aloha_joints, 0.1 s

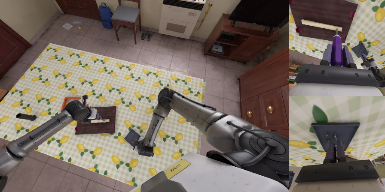R joints 49 4 -133 103 11 -70 -78, 196 40 37, 31 22 -93, -58 82 0, 7. L joints 72 43 -102 106 69 -71 42, 461 196 224, 1 -1 -100, -43 -90 1, 29. Torso joints 512. Base. Camera 209 -27 875, 32 -17 -93, -48 -88 0
[1.256, 0.753, -1.780, 1.851, 1.213, -1.231, 0.737, 0.31, 0.858, 0.066, -2.330, 1.796, 0.188, -1.219, -1.362, 0.08, 0.512, 0.000, 0.000, 0.000]

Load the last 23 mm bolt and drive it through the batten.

[1.249, 0.750, -1.783, 1.844, 1.205, -1.224, 0.737, 0.00, 0.822, 0.084, -2.309, 1.767, 0.164, -1.205, -1.393, 0.09, 0.513, 0.000, 0.000, 0.000]
